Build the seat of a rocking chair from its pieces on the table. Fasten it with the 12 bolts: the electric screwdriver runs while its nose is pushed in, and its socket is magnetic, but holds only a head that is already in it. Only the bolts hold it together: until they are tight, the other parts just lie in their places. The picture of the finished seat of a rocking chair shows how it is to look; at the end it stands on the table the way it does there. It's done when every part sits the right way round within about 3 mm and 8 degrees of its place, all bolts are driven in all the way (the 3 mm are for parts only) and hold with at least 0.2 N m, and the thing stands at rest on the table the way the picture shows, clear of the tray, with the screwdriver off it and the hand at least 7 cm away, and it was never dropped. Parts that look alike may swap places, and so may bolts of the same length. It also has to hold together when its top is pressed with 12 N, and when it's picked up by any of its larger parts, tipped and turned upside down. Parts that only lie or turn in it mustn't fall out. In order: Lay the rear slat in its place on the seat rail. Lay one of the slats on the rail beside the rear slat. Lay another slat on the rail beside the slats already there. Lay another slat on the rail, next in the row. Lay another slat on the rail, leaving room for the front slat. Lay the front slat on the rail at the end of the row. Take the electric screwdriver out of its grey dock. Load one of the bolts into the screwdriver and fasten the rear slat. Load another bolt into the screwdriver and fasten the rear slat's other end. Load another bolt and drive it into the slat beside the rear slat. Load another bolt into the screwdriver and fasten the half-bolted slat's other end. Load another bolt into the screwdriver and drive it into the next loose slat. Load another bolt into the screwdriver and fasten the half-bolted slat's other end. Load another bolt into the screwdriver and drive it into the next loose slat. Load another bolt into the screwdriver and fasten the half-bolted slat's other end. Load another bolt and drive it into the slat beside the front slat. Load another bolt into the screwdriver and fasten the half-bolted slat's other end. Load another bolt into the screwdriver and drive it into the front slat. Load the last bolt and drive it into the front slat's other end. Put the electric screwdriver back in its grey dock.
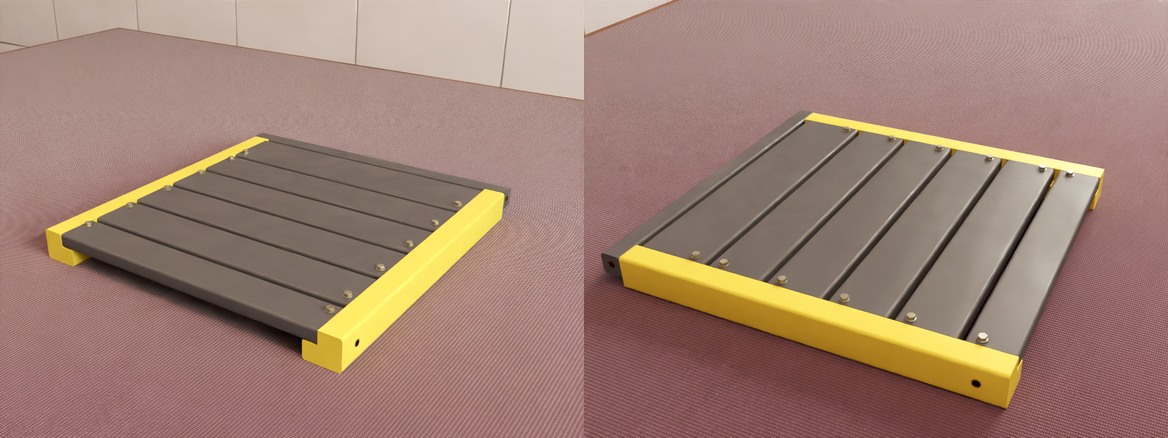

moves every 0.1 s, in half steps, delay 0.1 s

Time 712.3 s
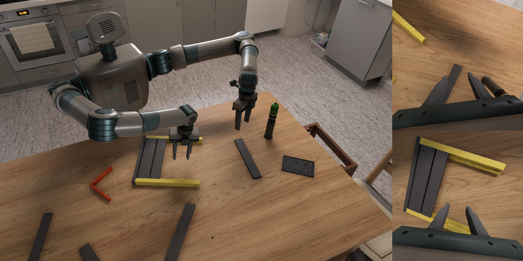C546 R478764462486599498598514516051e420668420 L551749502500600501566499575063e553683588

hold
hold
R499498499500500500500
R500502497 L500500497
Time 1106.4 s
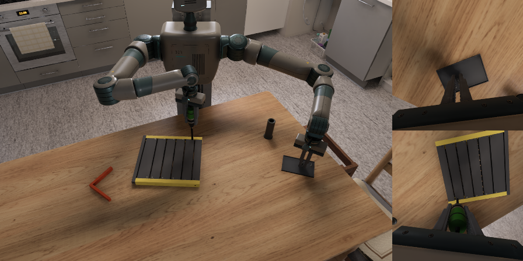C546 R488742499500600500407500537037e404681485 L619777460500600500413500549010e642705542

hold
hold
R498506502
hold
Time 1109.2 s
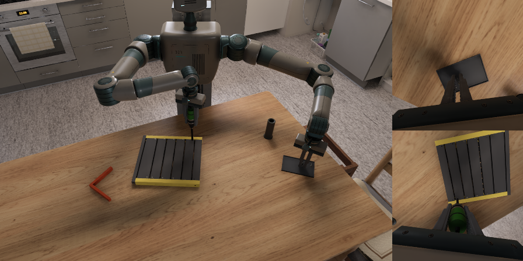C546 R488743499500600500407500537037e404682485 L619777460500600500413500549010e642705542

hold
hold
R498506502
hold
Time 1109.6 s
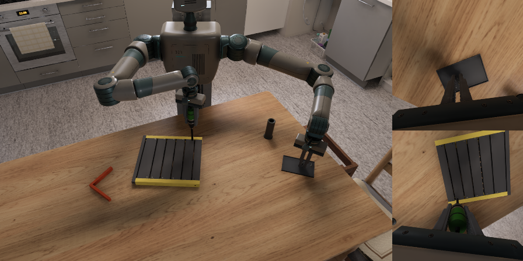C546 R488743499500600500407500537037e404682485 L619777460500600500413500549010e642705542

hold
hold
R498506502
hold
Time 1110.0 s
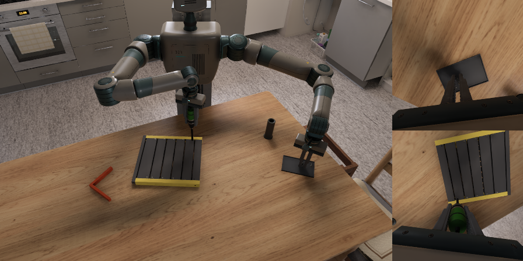C546 R488743499500600501407500537037e404682485 L619777460500600500413500549010e642705542

hold
R498506504
hold
R498506502
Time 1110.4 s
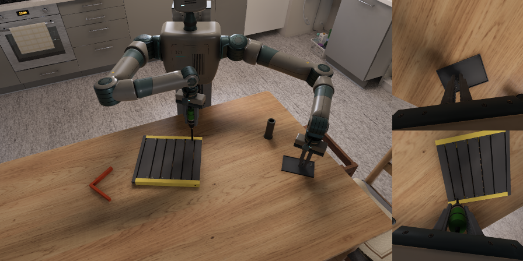C546 R488744499500600500407500536037e404682485 L619777460500600500413500549010e642705542

hold
hold
hold
hold
R498508502
hold
R498506502
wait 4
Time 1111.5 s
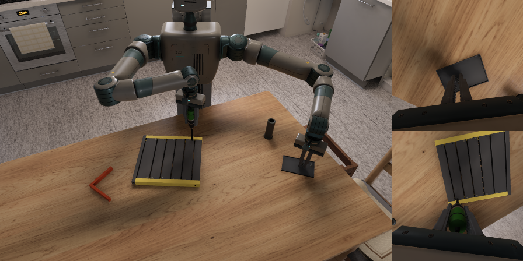C546 R488744499500600500407500537037e404682485 L619777460500600500413500549010e642705542

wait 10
L500500502
L500504502500498500500
L500508502
L500508502
L500510502500498500500
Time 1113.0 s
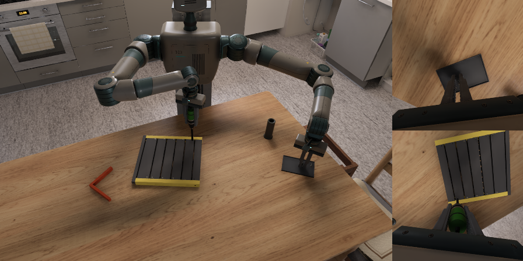C546 R488744499500600500407500537037e404682485 L619778460500600500412500548010e642705542

L500510502
L500508502
hold
hold
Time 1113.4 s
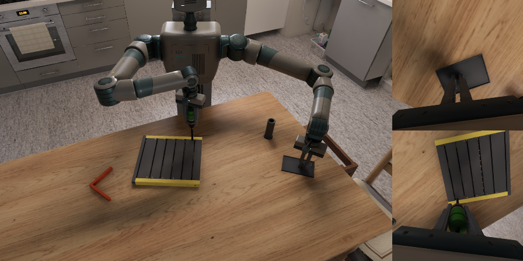C546 R488744499500600500407500537037e404682485 L619780460500600500412500548010e642705542

R498508502 L498498502
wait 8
R498506502
L500498502500500500490
hold
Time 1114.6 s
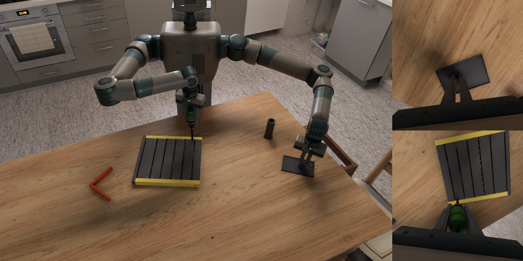C546 R488744499500600500407500537037e404682485 L619780460500600500412500548008e642705542

hold
hold
L498494500
L496482498500498500500
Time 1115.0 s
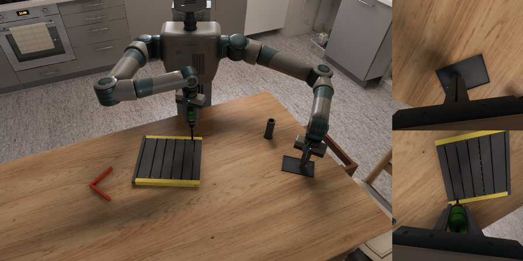C546 R488744499500600500407500537037e404682484 L619780460500600500412500548002e642705542

L489474491498492500500
L474476475498478500500
L463488464500468500500
L463504464500470500500
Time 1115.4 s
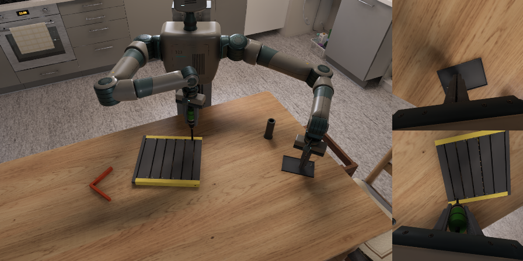C546 R488744499500600500407500537037e404682485 L616776457500600500408500538002e640705538

L472512475500478498500
hold
hold
hold
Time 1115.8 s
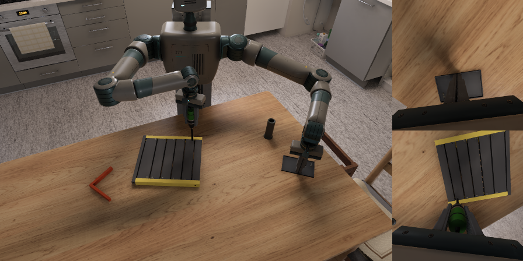C546 R488744499500600501407500537037e404682484 L613778453501600500404501529002e638707535

hold
R498508502
hold
R498506502
L498500500
L498504500
L498506500
L498508502
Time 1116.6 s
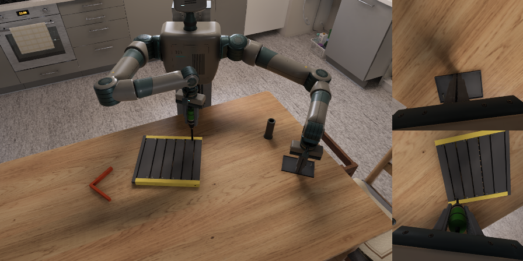C546 R488744499500600500407500537037e404682484 L613779453501600500404501529002e638707534

L498498502
R498508502
hold
hold
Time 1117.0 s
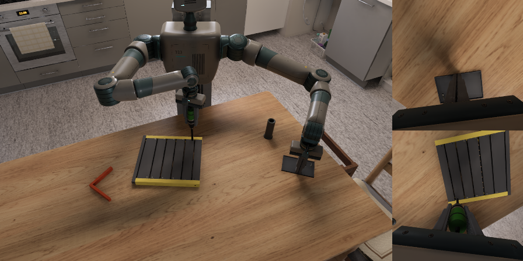C546 R488744499500600500407500537037e404682484 L613779453501600500404501529002e638707535

hold
hold
hold
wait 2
L498498500500500500514
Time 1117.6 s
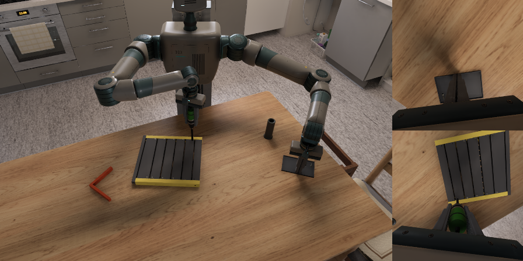C546 R488744499500600500407500537037e404682485 L613779453501600500404501529002e638707535

R498506502 L500498500500500500508
hold
L500498502
L500490502
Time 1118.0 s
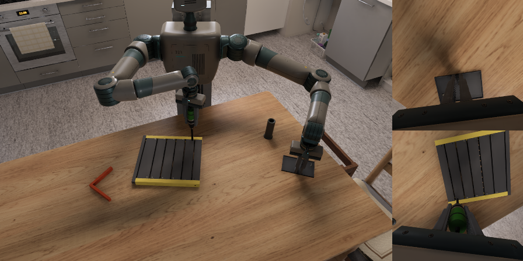C546 R488744499500600500407500537037e404682485 L613779453500600500404500529009e638707534

L500478504
L501474508
L503482512
L503492512
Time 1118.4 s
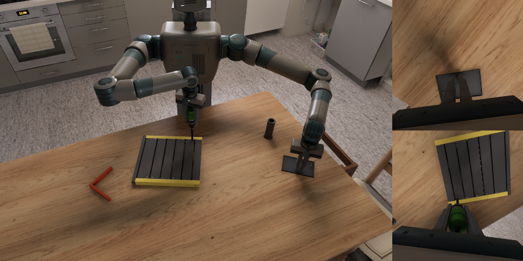C546 R488744499500600500407500537037e404682484 L613776454501600500404501529009e639706535

hold
L499498506
hold
hold
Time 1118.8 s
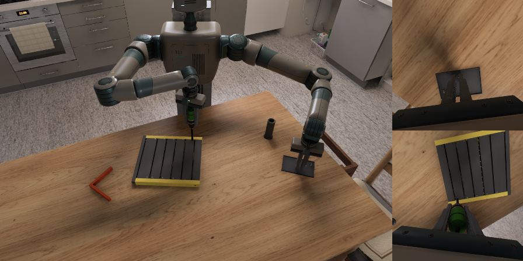C546 R488744499500600500407500537037e404682485 L614776455501600500404501529009e639706536

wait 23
L496502500
L494506499500498500500
L494510499
L496510500
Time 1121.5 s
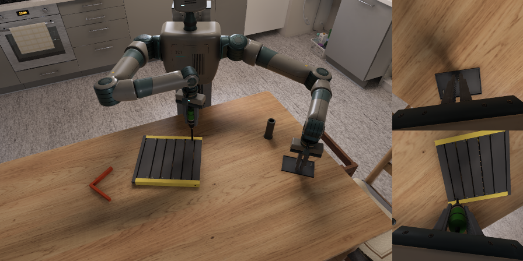C546 R488744499500600500407500537037e404682485 L613777455500600500404500529009e639706536

L498510500
L498510502
L498508502
hold
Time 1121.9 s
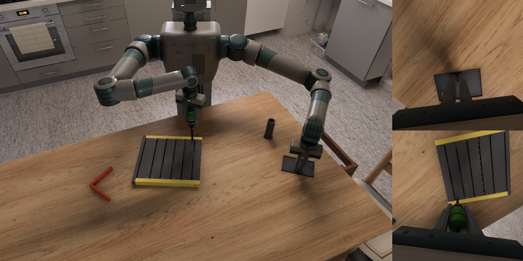C546 R488744499500600500407500537037e404682484 L613779455500600500404500528009e639707536

hold
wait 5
L500498502500500500491
hold
hold
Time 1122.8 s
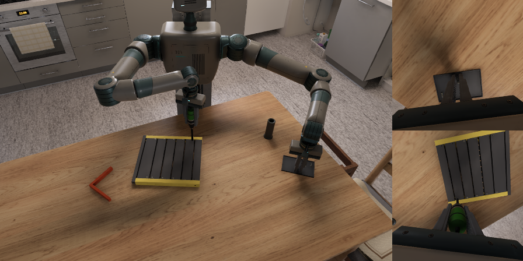C546 R488744499500600500407500537037e404682485 L613779455500600500404500528001e639707536

hold
L498494502
L498474502500498502500
L491452505501496506500
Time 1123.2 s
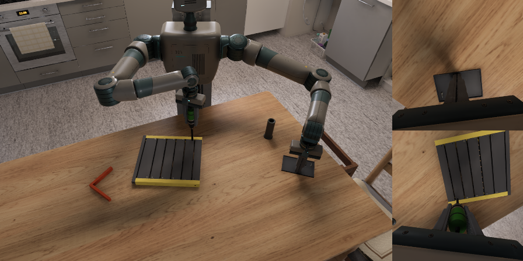C546 R488744499500600500407500537037e404682485 L613779455500600500404500528001e639707536

L467436509506484523500
L440436512510472541500
L421448510515462554500
L413462509516460560500
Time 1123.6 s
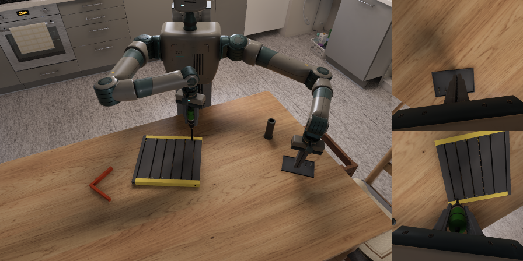C546 R488744499500600500407500537037e404682485 L607769456485599503403484517002e640705537

R498508502 L409474509520458562500
L410476511522458563500
R498506502 L412474513524458561500
L412472511528458559500
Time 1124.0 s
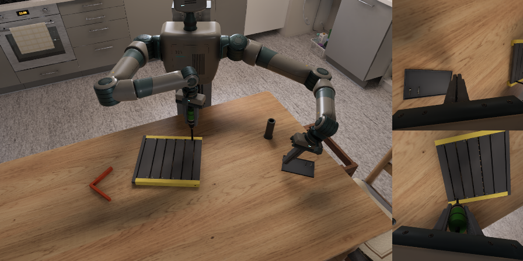C546 R488744499500600500407500537037e404682485 L592765458449586505414450490002e640709539

L408470513534460556500
L406470514539462554500
L404468516543464553500
L402468516547466551500e497528508
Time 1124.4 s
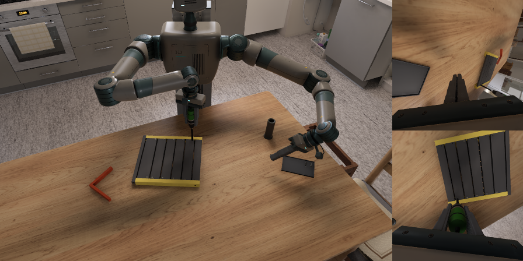C546 R488744499500600500407500537037e404682485 L576760460423563505440431459002e640714541

L402468516551468549500
L400468514556472546500
L398466516558474542500
L394466517563478537500
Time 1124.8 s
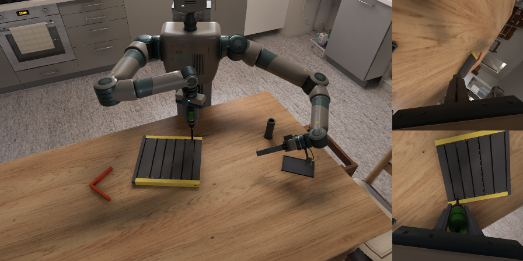C546 R488744499500600500407500537037e404682485 L559755462407537505471436429002e639718541

L393464519565480533500
L390464519570482527500
L388466517570484521500
L390468515571488517500
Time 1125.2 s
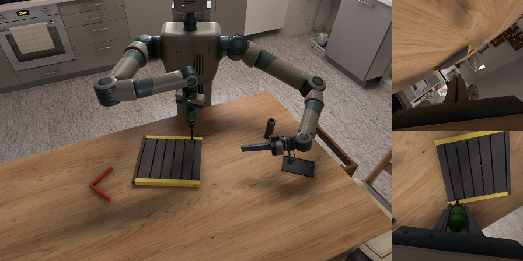C546 R488744499500600500407500537037e404682485 L540749465402517504491466406002e637722540

L410470513557492512500
L437472510541494508500
L465480504524496504500
hold
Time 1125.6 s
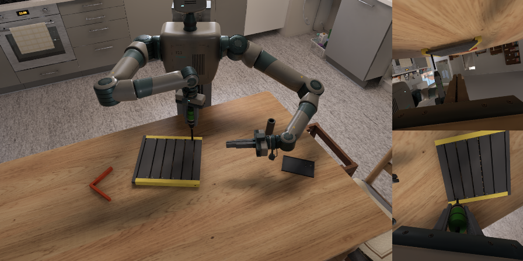C546 R488744499500600501407500537037e404682484 L526744467400509503497497400002e635724537

hold
hold
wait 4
R498500502 L498498502
R498492502 L496498502
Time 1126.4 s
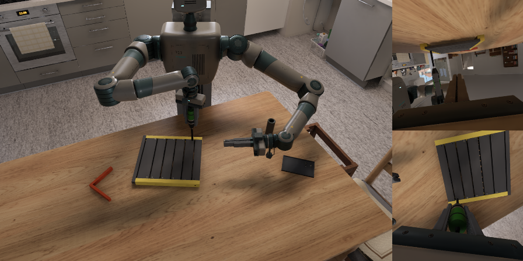C546 R488744499500600500407500537037e404682485 L525743467400508502498500400002e635724537

R498476502 L496496504
R500460502
R513440489
R533422475 L498494504
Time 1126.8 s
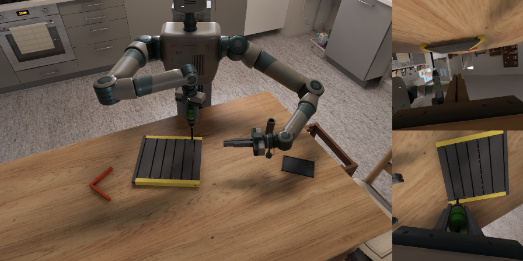C546 R488738499500600500407500537037e405679485 L524743467400508502498500400002e635724537

R555418457
R568422445
R575426437 L498496502
R573426435 L498496504
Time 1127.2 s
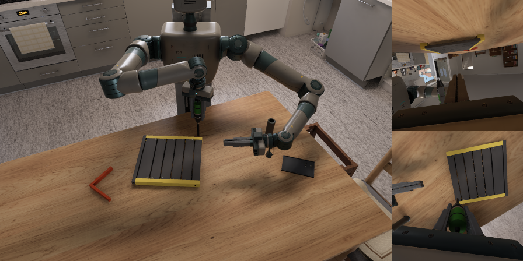C546 R499725490500600501407499537037e416671484 L524743467400508502498500400002e635723537

R571424437e573436510
R571422439e575424518
R573422437
R575424437
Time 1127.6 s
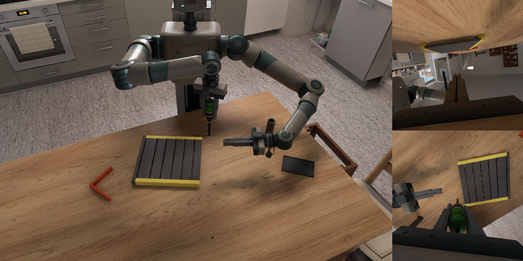C546 R512712479500600501407499537037e429660487 L524743467400508503498500400002e635723537

R571436439
R564452446
R546476463
R524494480
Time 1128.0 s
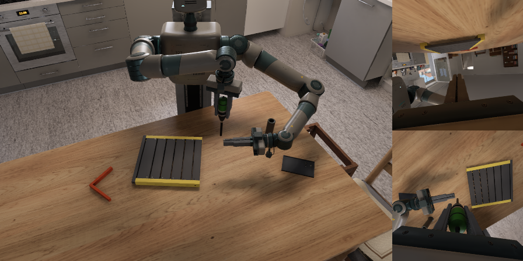C546 R524704469500600501407499537037e443655490 L524743467400508502498500400002e635723537

R505504492
R496506500
R496504502
L498496502
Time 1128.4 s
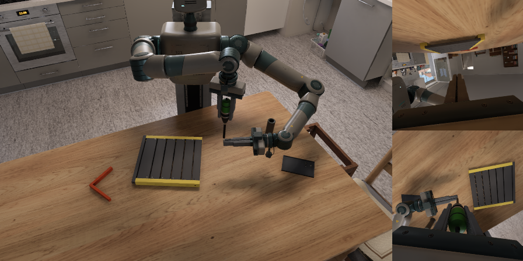C546 R524705468500600500407500536037e444656489 L524743467400508502498500400002e635723537

L500496502
hold
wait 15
L495498506
L495496508
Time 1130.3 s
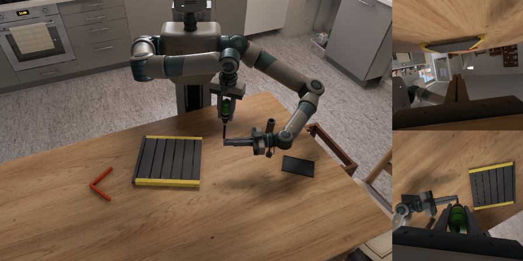C546 R525705468500600500407500537037e444656489 L524742467400508502498500400002e635723537

L495492508
L498490504
hold
L498494502
